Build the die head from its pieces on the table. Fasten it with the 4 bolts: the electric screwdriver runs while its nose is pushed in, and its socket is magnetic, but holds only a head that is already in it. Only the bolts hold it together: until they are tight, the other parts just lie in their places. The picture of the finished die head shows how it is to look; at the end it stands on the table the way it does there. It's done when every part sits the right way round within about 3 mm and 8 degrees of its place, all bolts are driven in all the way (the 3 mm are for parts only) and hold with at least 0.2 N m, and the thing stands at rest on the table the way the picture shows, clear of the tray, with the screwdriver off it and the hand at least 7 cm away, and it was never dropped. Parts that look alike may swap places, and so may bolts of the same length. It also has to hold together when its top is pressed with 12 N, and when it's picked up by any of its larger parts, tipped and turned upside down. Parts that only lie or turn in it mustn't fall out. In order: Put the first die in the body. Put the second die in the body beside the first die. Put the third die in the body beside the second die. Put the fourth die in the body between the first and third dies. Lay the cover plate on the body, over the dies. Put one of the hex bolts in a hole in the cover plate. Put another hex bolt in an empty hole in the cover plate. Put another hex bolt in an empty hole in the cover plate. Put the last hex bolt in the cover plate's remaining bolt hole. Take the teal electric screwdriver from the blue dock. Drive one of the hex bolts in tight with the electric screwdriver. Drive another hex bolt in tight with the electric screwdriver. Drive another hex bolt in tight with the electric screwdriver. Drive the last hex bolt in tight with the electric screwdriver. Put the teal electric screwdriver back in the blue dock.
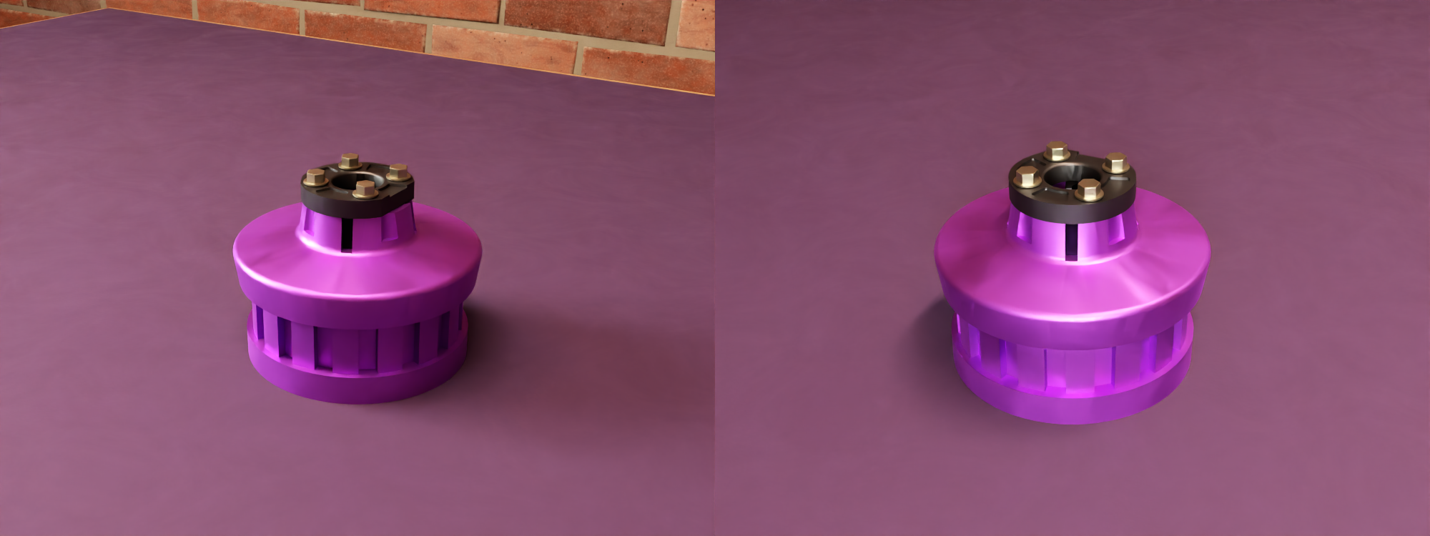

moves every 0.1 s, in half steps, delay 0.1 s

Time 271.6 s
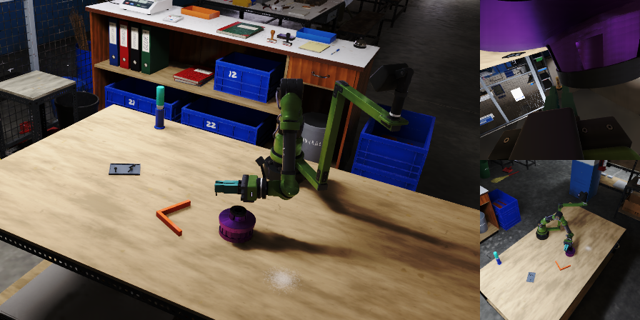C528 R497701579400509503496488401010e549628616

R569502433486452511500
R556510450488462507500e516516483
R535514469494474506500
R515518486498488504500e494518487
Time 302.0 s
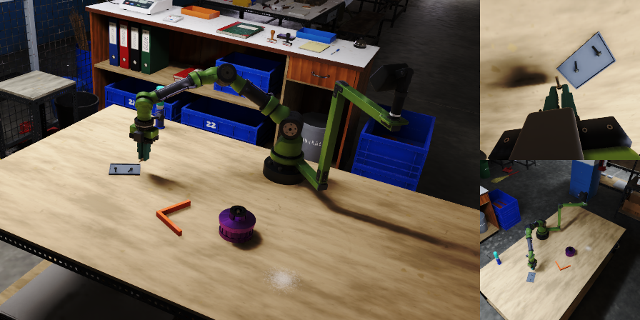C528 R428720650498600500406498533010e496642681

R544470452481446519500
R545470451478446518500e539470549
R549470449479448520500
R551470446478450522500
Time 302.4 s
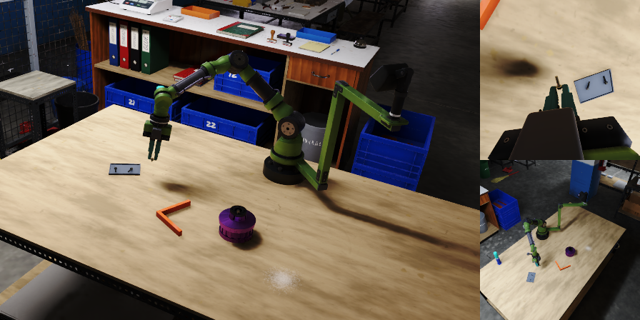C528 R439713638486597479402483489010e508631693

R554468442478450525500
R556468438477452528500e540482539
R558470434477456532500e540478527
R560472433479460534500e538476517
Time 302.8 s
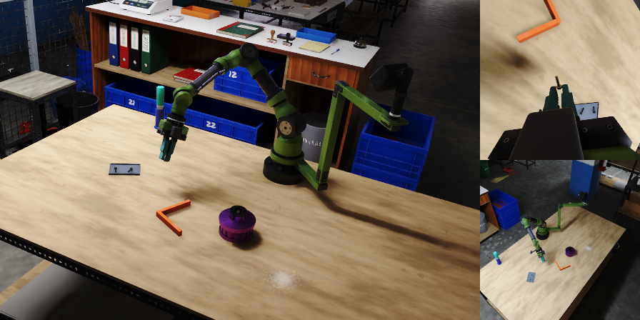C528 R450707626478589459415462463010e514628699

R555478441482468532500e541464491
R548482452486476527500e543456471
R544484457489480528500e541458463
R545486454492482533500e538466466
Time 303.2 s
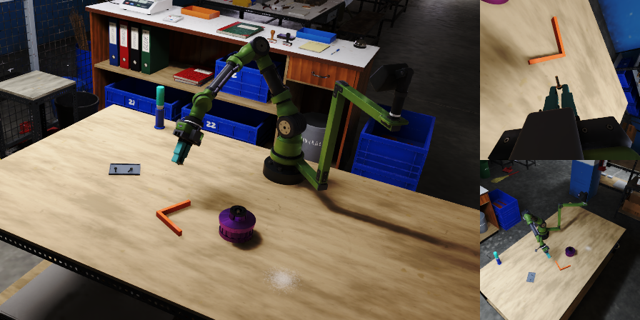C528 R462702614469576443437439452010e524620698

R547488450494486536500
R552488447496486540500e520482476
R560490440498486548500
R562492439504488553500
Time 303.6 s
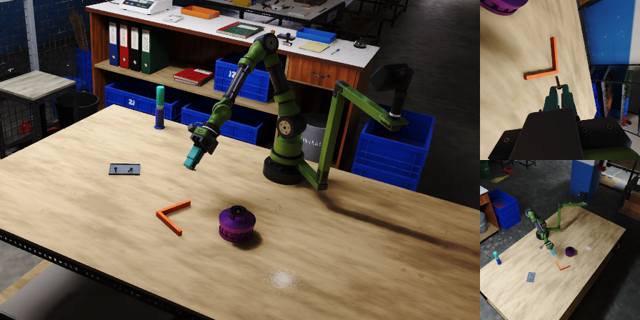C528 R473700603456563436463422449010e530613691

R559494443506492552500e524476408
R553494449508494551500
R551494453513496553500e485504425
R552496455516498553500
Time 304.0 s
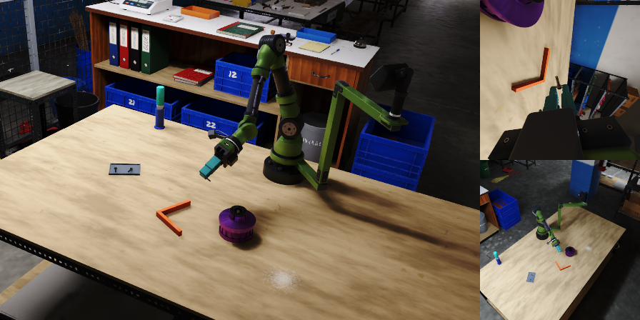C528 R487699590436543437504419441010e533609669

R550500456520498553500
R547504455523498554500
R547506455524498555500
R549508457524498555500
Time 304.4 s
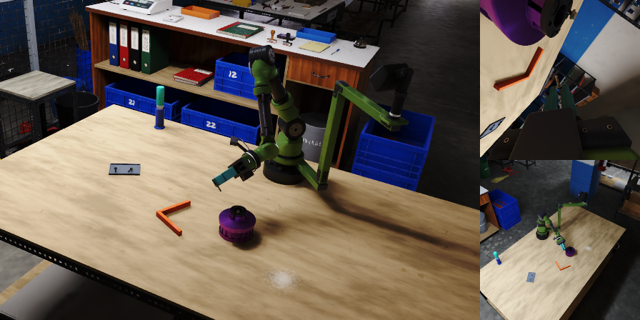C528 R496699582424527441531435430010e526615654

R549508457526498554500e489562390
R547508458527496552500
R538510466521498543500
R526514477515498533500
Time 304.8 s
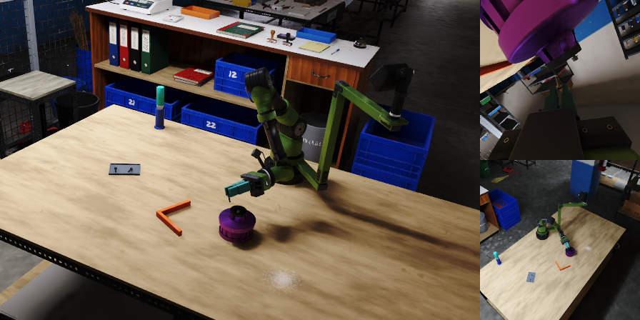C528 R506701573418507443552467421010e523628630

R515516486510498520500
R508516493
R501512497
R497506499
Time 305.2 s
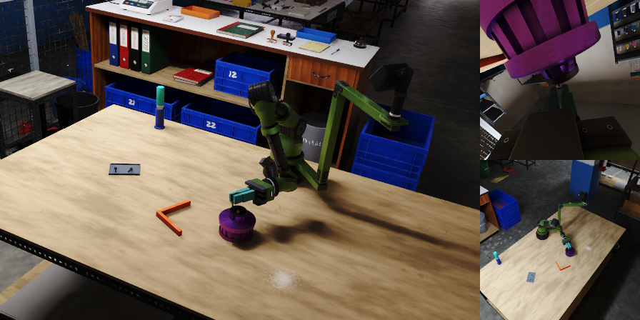C528 R509705570418500443556479420010e526635620

hold
hold
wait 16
R500502500
R498504497
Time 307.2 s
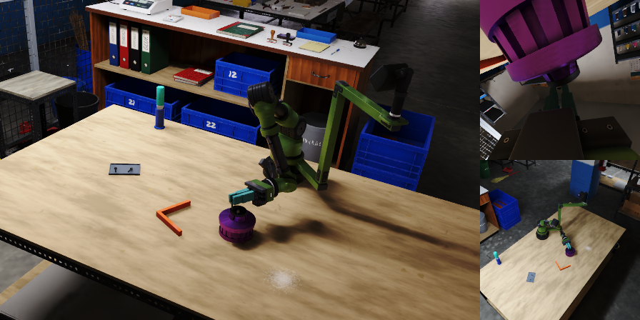C528 R508705570418501443556478420010e526635620

R496506498
R497508499
R497510502
R498510504502502499500
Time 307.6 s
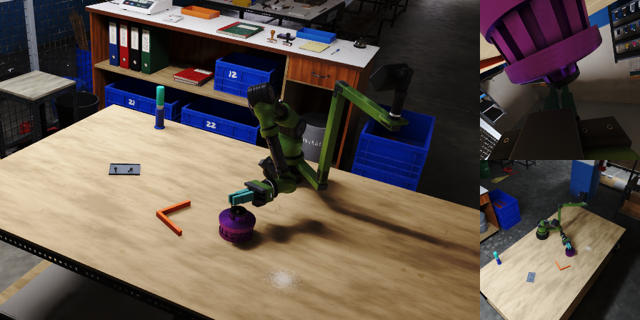C528 R508705570418500442556478420011e526636619

R496510505
R499510505
R499510503511500503500e492506502
R503508498520500509500
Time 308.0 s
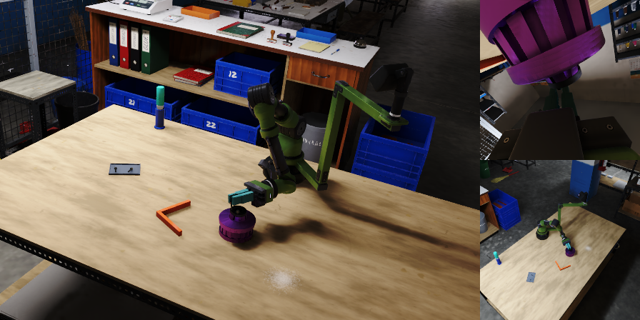C528 R508706570418499443556479420010e526636619

R506508494523500512500
R508510493524500513500
R504510495517500509500
R502510499
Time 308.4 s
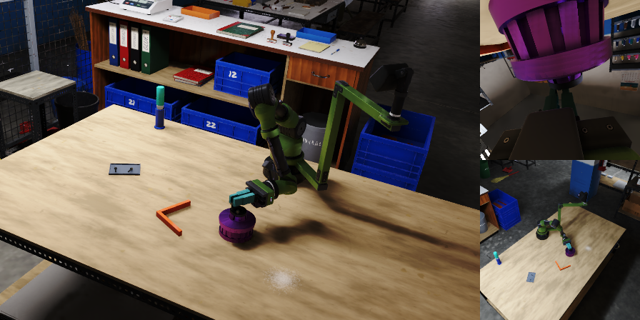C528 R509706569418499443557498418010e526636618

hold
R499510503
hold
hold
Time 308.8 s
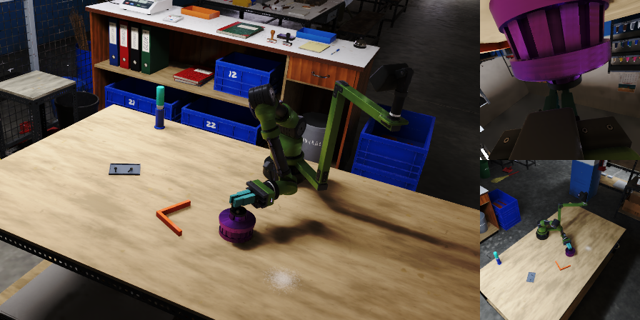C528 R509706568418499442558499418011e527637618

R498506504
R498500504
R498498504496502493500
R497498502486500488500e491500508
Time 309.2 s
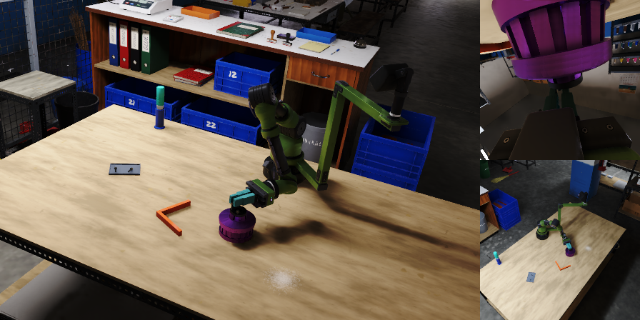C528 R509706569418501443557498418010e526636619

R495500503479500485500
R496502505477500486500
R497504502485500490500
R500504500
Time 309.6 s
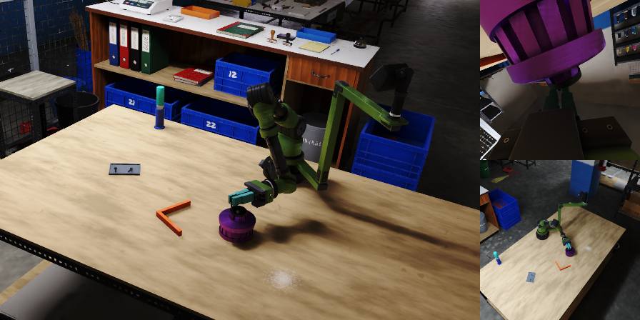C528 R508706570418500443556480419010e525636620

R500506500
R499506503
R498506504
R496506505
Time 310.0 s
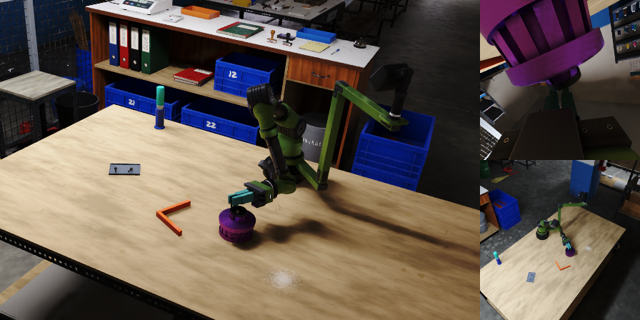C528 R508706570418500443556479420010e525636619

R498506504509502504500
R502506499519502512500
R504506495523500514500e498506497
R505508492524500513500
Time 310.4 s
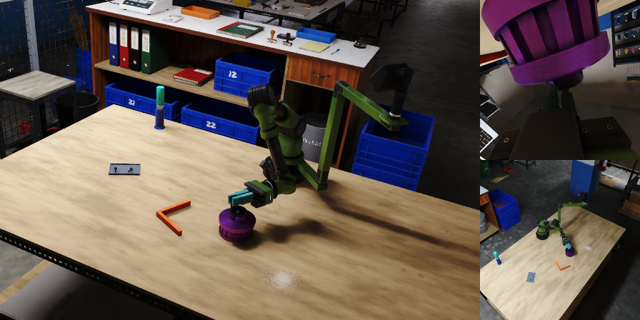C528 R508706570418499443557489418010e526636619

R504508495517500509500
R502508499508500502500
hold
hold
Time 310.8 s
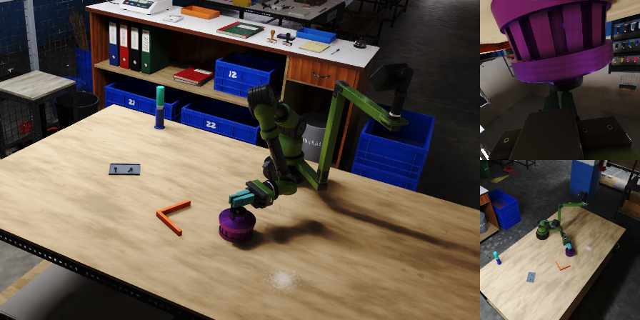C528 R509706569418500443557499418010e526637618

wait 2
R498504501
R498498501
R500498504493500492500
R503496505483500487500
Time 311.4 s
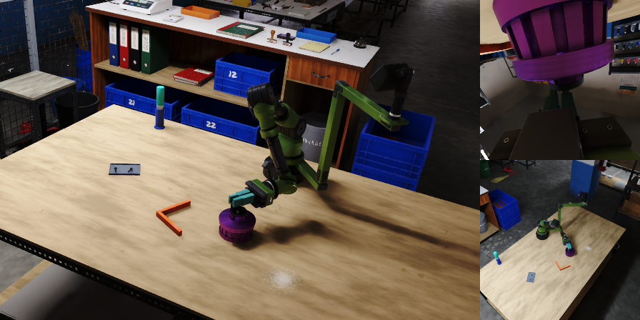C528 R509706569418501443557496418010e526636619

R501498506479500485500
R499502505480500486500
R497504502486500492500e492508498
R498504501
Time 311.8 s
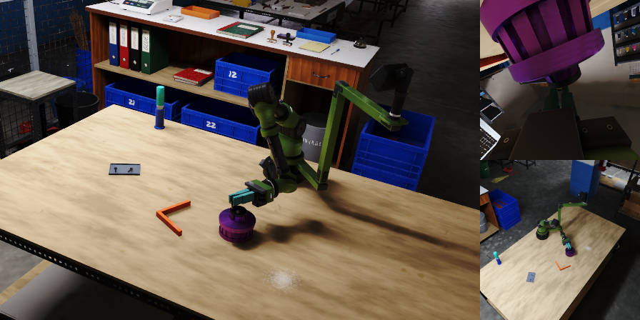C528 R508706570418501443556480420010e526635619

R498504501
R499502503
hold
R498502504
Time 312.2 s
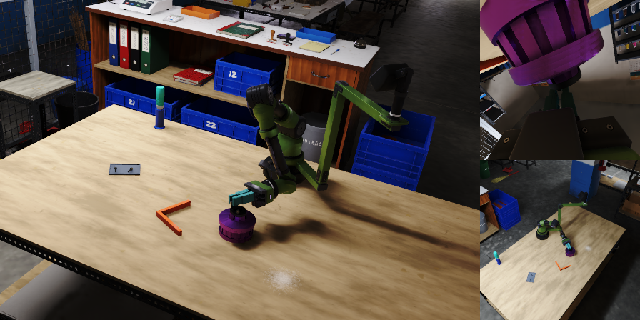C528 R508706570418500443556479420010e525637619

R500502500510500505500
R502502496519500512500
R503500493521500515500
R505502492521500515500
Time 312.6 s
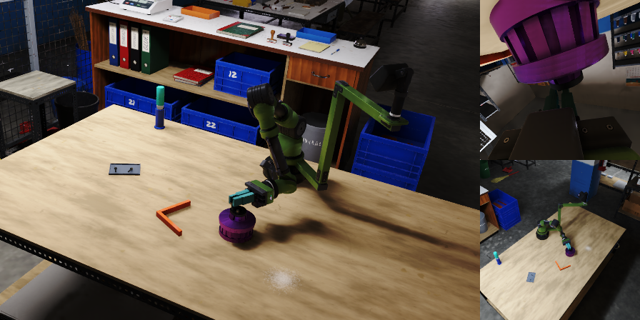C528 R509707570418501443557490418010e525636619

R503502493513500511500
hold
hold
hold
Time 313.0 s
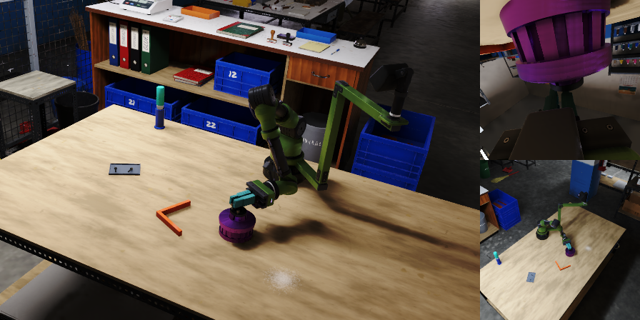C528 R509707569418501443557500418010e527637618

hold
hold
R501504497
R502508499
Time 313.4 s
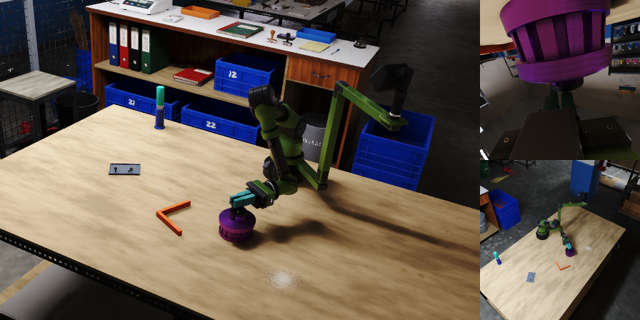C528 R509707569418501443557500418010e527637618

R499508498
R499508498
R499506498e493508497
R499504498500500500515
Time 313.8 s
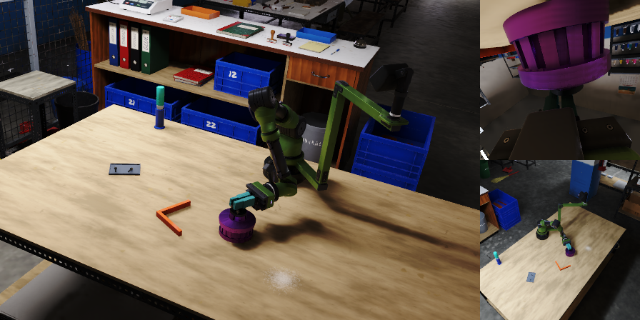C528 R509709569418501443557500418010e527638617

R499502498500500500506
hold
hold
R500500500500500500494
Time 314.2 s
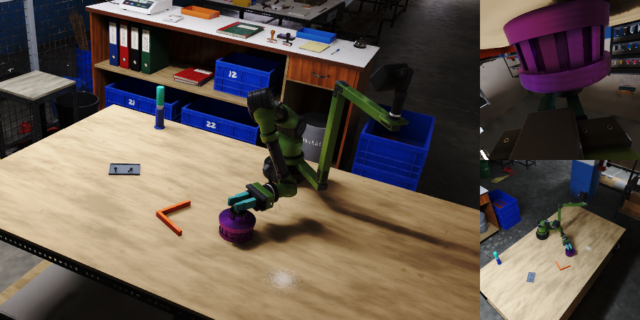C528 R509709569418501443557500418025e526639616

hold
hold
hold
hold
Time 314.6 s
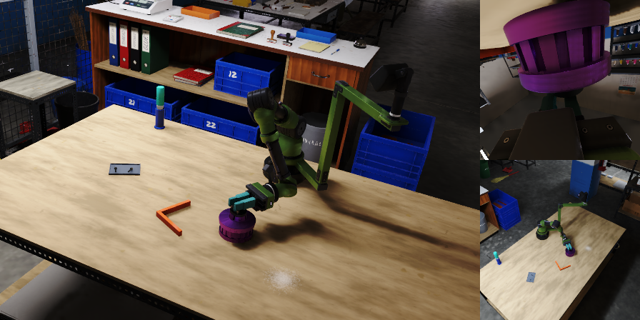C528 R509709569418501443557500418019e526639617

hold
hold
R500500500500500500503
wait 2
R500500500500500500495
hold
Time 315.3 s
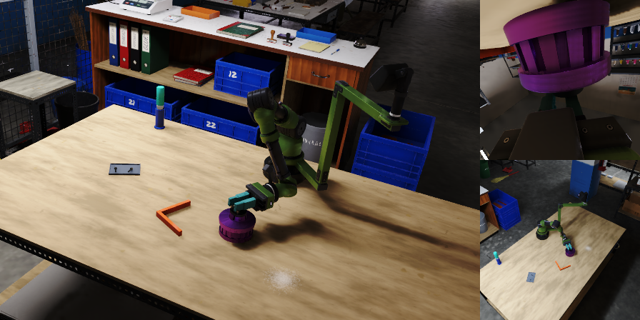C528 R509709569418501443557500418022e526639617

hold
R500500500500500500505
hold
hold
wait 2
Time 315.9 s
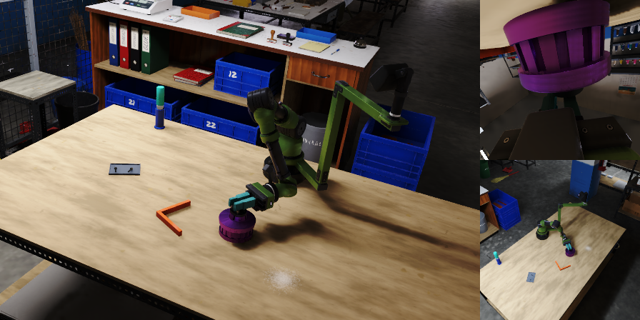C528 R509709569418501443557500418017e526639617

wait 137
R503494501
R505486504499500498500
R502476511494502494500
R497472514493502492500
R496480509496502493500e518470515
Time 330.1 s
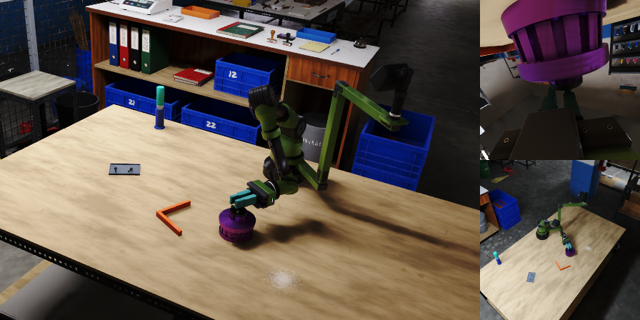C528 R510706570418501443557497418017e527636618

Re541474498
Re551480488
Re551484488
Re564480487
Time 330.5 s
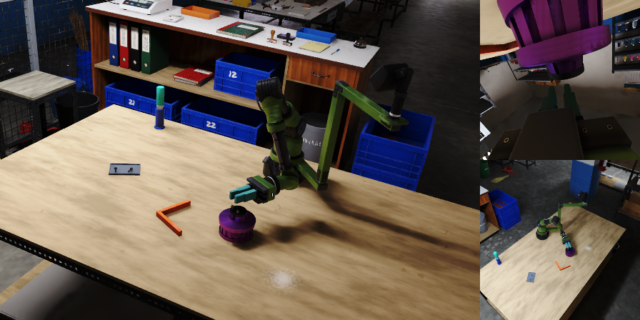C528 R509704571417503444556494417017e532631620

R498498501497500499527e585472486
R487488513487504487500
R471484529476508468500
R460482538467510457500
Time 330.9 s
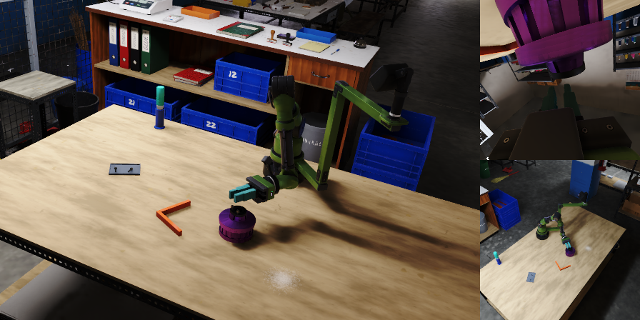C528 R508703572417503445555488417017e542626620

R455484541463512455500
R449486543462512453500
R449488543461510451500
R447490544461508451500
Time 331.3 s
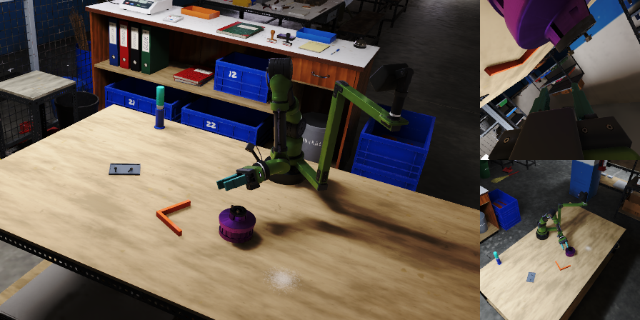C528 R498699581416518449537450422044e540616635

R444492543461506451500
R441492545462504448500
R439494546464504449500
R441498545468502451500
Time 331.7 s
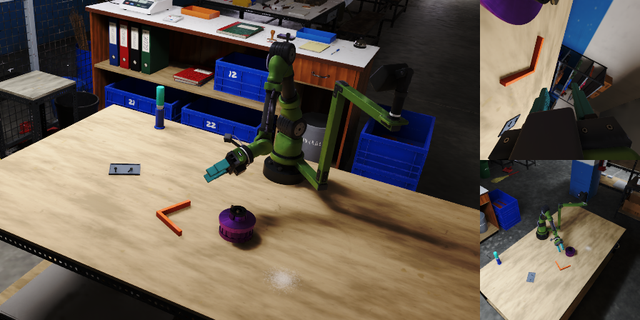C528 R486697591423533445508420441044e543608653

R444502546472500454500
R446504547479500457500e491498543
R449506543483500461500
R449506543487500463500
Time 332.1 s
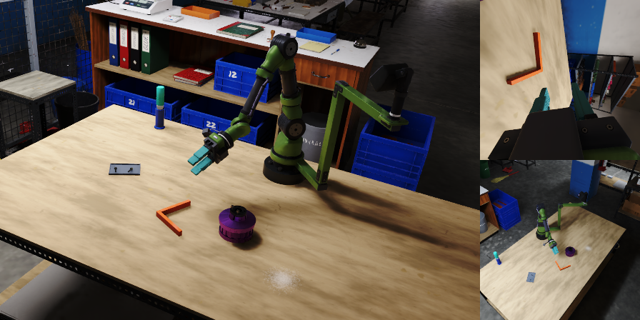C528 R473697601436545438477412459044e543606664

R452508541491502466500
R456508539495504468500
R455506537497504469500e467512539
R453508538500504469500e466514532
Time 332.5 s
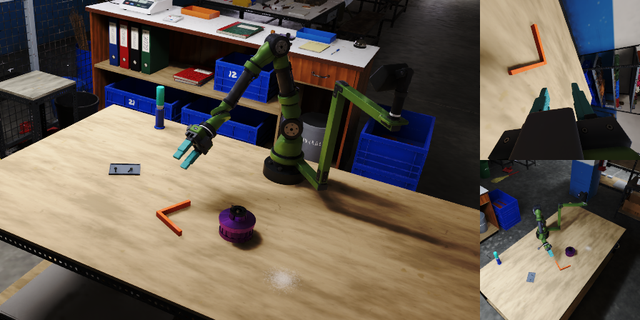C528 R462699610447555436454418467044e538608671

R450512542502508468500e468514510
R451518543505510466500
R449522547509514464500e464516480
R443526553514520461500e461520458
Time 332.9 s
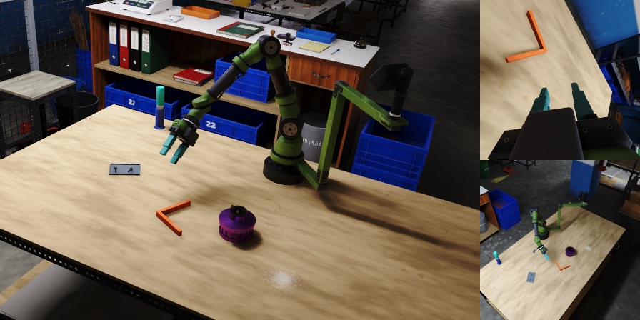C528 R451701619458567439434431469044e530611675

R439530558520526460500
R437534562523534460500
R437536562525542459500
R439536558526546461500
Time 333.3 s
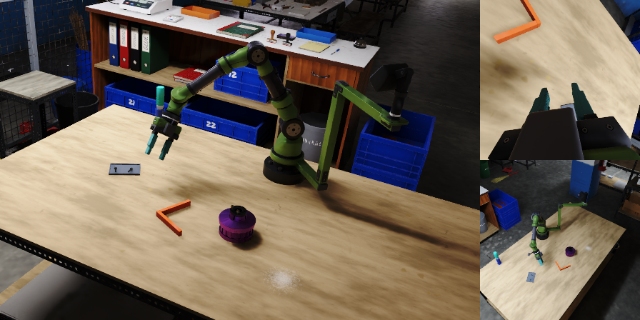C528 R438707631471585455413457477044e520617666

R443536556524548467500
R445534552524550469500
R449534547523552472500
R454534544522552475500
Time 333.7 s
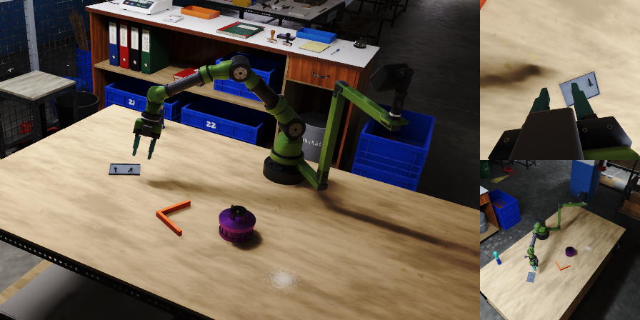C528 R425715644485597480401485505044e506630657

R459536541520548479500
R470538532514536485500
R480538521508524490500
R489530509505512497500
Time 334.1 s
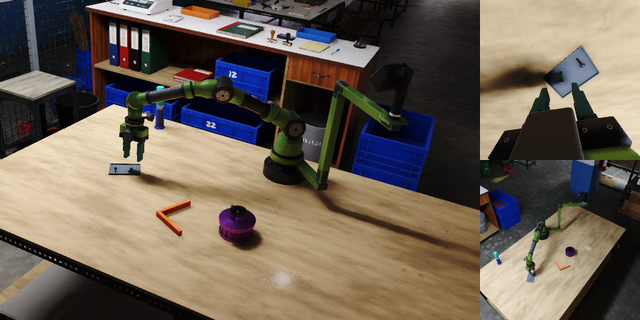C528 R416724653499600498408500538044e492652655

R497520502
hold
hold
R499500498
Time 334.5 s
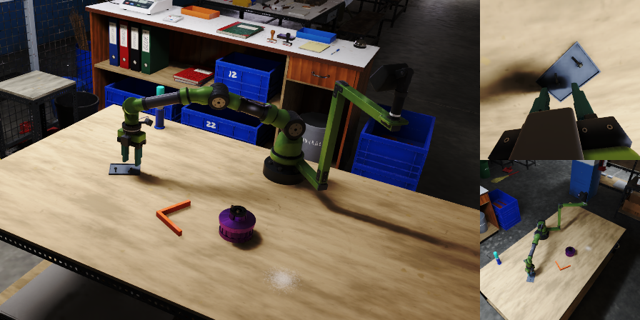C528 R415728654500600500409500541044e492653655

hold
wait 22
R500500500500500500494
hold
R503502501
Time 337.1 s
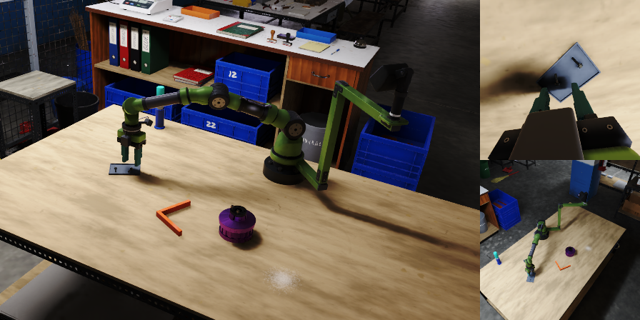C528 R415728653499600500409500541044e492653655

R503506501500500500494
R503508501
R504510500500500500494
R504510500
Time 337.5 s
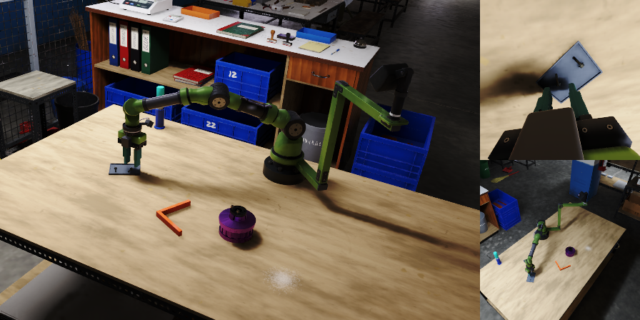C528 R416730653499600500409500541028e492653654

R503512501500498500494
R503512501
R500514500500500500494
R500514500
